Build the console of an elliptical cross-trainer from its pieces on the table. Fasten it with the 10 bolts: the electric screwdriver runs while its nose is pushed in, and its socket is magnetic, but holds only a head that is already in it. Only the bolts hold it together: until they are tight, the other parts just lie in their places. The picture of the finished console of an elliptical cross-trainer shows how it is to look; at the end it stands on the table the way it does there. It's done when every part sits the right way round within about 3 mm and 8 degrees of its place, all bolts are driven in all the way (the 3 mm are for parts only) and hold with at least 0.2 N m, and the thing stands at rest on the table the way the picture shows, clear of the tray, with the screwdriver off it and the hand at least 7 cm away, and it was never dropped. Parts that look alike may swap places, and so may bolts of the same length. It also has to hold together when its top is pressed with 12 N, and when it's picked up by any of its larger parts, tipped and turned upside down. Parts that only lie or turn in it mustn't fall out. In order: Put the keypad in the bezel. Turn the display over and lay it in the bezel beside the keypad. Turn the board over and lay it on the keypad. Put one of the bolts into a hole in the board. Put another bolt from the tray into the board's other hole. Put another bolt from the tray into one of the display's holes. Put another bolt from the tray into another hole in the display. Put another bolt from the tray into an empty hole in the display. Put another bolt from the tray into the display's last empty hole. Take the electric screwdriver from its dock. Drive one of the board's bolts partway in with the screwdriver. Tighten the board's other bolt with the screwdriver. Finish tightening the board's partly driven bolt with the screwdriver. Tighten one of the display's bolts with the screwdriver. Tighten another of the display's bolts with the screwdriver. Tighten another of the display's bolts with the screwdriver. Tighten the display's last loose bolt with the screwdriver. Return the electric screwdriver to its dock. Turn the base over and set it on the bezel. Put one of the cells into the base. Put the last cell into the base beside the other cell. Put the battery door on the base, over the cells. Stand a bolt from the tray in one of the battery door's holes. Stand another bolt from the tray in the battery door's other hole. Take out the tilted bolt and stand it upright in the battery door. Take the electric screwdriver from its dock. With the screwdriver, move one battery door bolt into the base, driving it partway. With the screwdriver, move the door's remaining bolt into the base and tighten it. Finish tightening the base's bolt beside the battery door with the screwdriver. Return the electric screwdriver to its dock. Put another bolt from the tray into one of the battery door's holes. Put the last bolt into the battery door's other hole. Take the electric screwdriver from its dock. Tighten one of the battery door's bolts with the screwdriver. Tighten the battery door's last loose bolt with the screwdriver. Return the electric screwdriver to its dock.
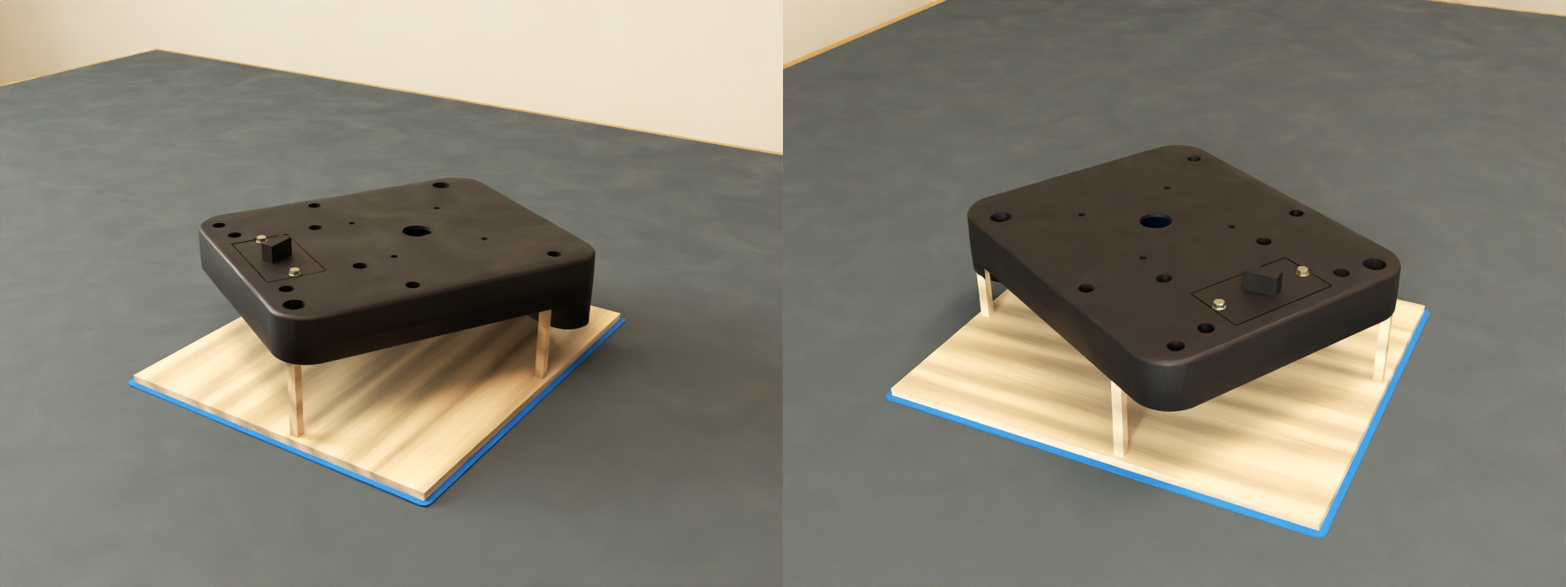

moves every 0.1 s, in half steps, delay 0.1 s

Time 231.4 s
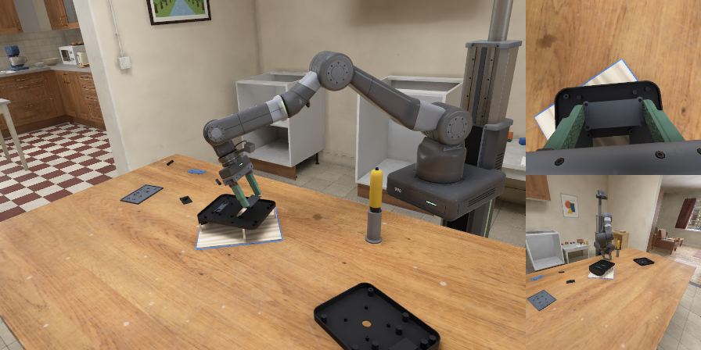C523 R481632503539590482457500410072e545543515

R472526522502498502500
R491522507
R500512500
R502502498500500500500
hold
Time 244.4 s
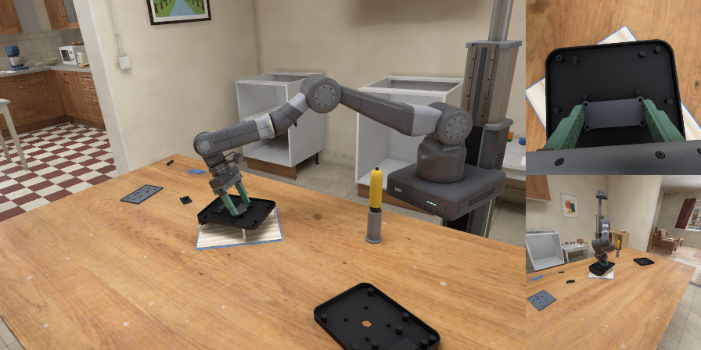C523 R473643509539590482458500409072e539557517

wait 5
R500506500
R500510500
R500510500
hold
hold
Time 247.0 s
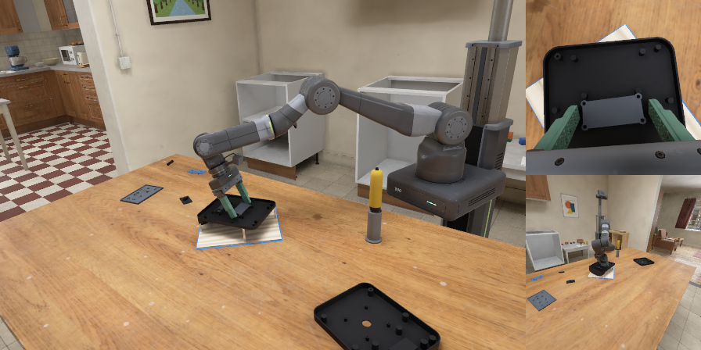C523 R473644509539590482457500410085e538558517

R502496500502500502500
hold
hold
hold
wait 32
R506492501496498501500
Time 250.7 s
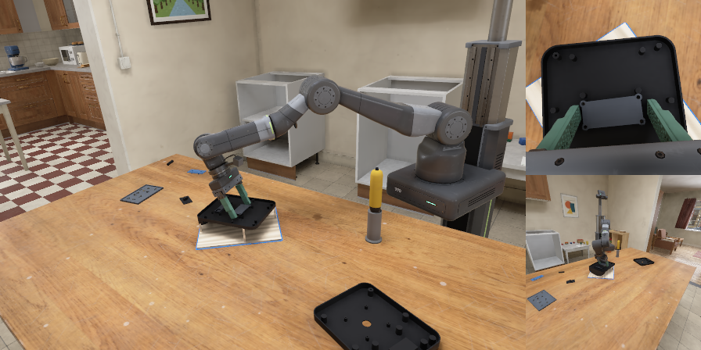C523 R473644509538591483457501410082e538558517

R508486501489494504500
R506486501487494506500
R504494499491496505500
R504500499495498503500
hold
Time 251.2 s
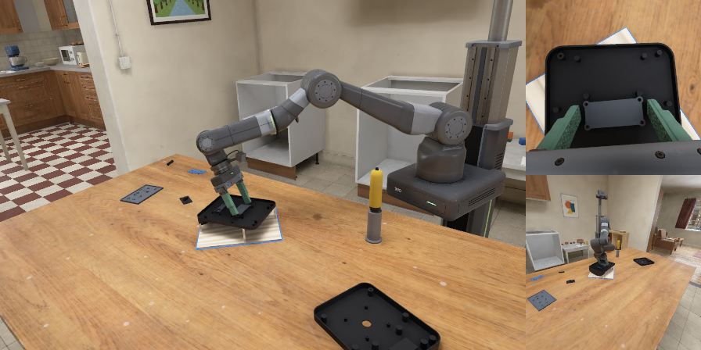C523 R474643509536590477461493408082e540554519

hold
R502498498500500500496
hold
hold
R502498500500500500496
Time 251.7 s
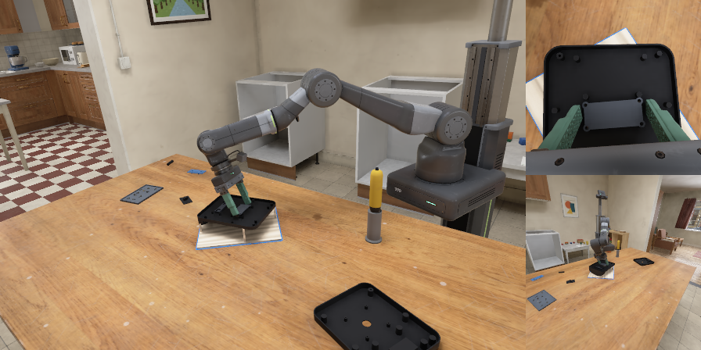C523 R474643509536590476461491408078e540553519

hold
R502498500500500500496
hold
R502498498500500500496
hold
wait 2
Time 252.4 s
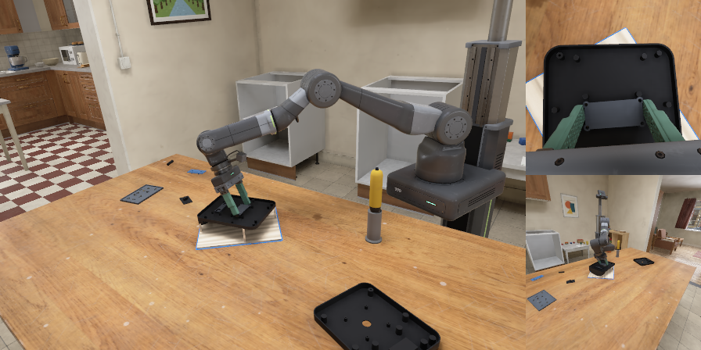C523 R474643509536590476461492408072e540554519

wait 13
R504496501
R504492501
R502484498
R502482498
R502484498
R502490498
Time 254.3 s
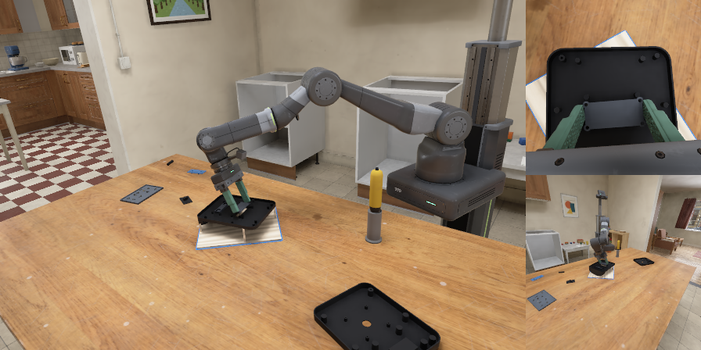C523 R474640509536590476461491408072e540552519

hold
hold
hold
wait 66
R502502500506502499500
R502508502513506496500
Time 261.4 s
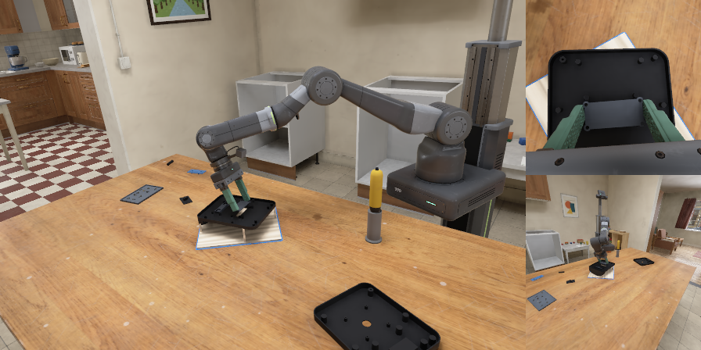C523 R474639508536590476461492408072e540552519

R502512502511506496500
R502508502509502495500
R502502500
hold
hold
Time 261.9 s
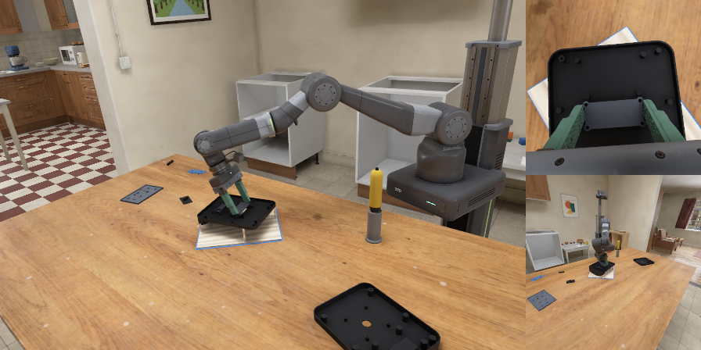C523 R473642509539591483458501409072e539556517

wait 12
R502500498
hold
R502500498
R504500501
hold
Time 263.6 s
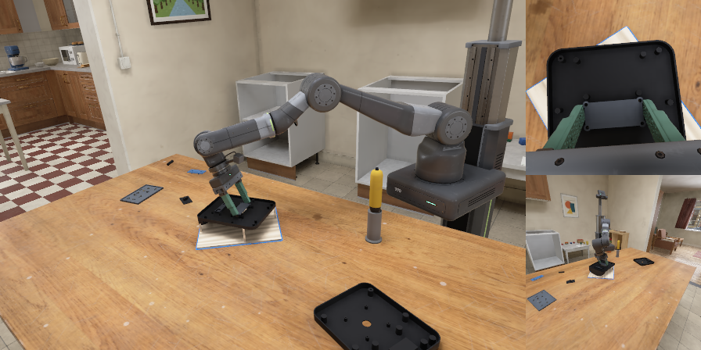C523 R473642509539591483458501409072e539556517

hold
R502498500500502500500
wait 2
R502498498
hold
R504498501
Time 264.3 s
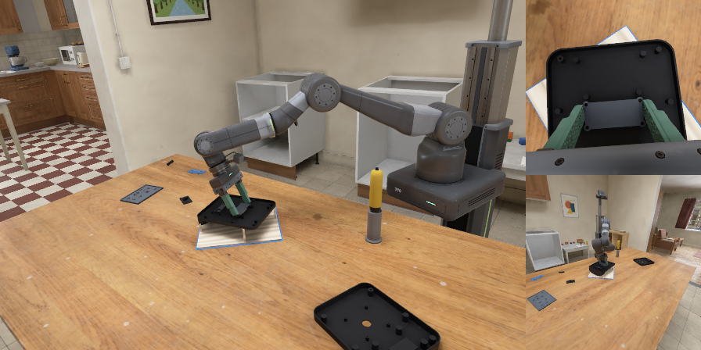C523 R473642509539591482457501410072e539556517

R504500501
hold
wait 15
R504502499
R502506498
R502506498
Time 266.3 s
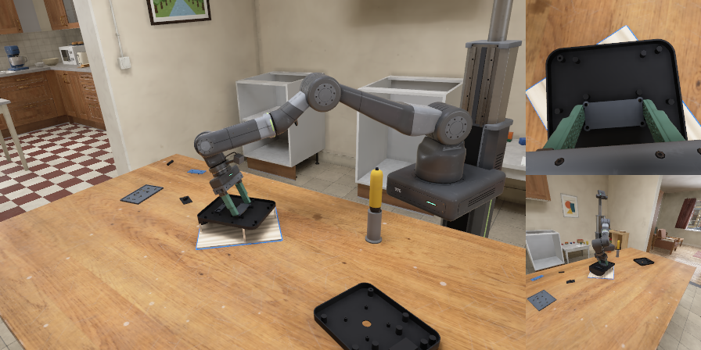C523 R473643509538591482457501410072e539556517

hold
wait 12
R502500500500500500514
R502500500500500500510
hold
hold
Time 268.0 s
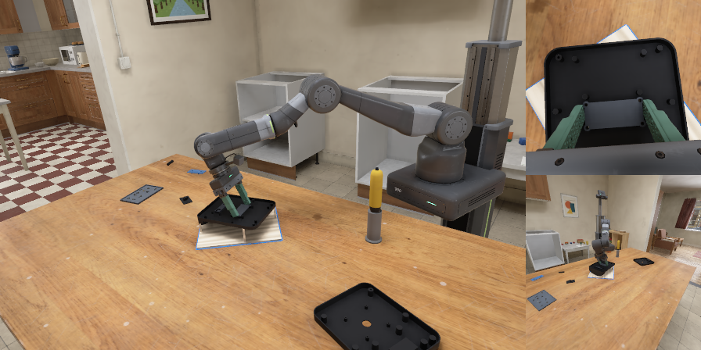C523 R473644509539590482457501410075e539557517

hold
hold
hold
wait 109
R504496499
R504490499
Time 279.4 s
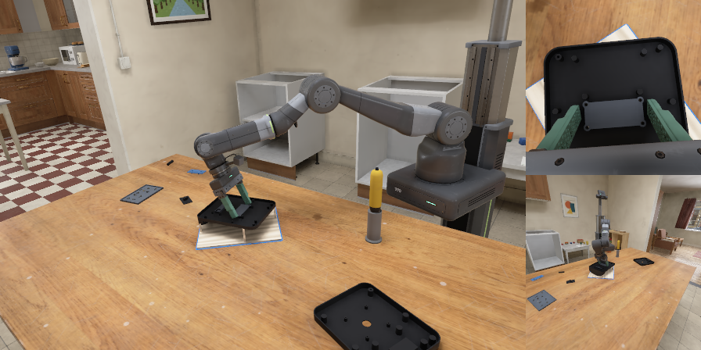C523 R473644509539590482457501410082e539557517

R504482499
R502482500
R502478500
R504468501
R504456501
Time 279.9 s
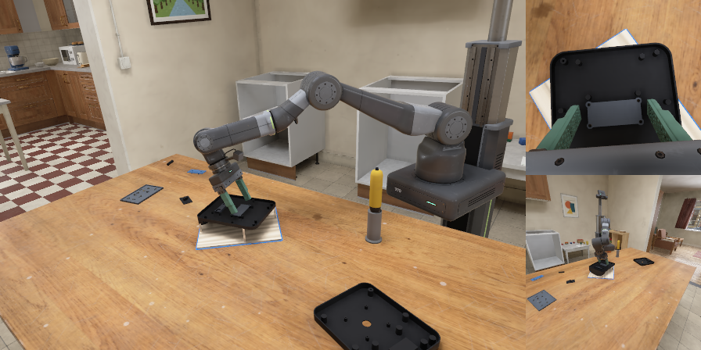C523 R474639509539590482457501410082e539555517

R502452498
R500458498
R502472498
R502484500
R502492500
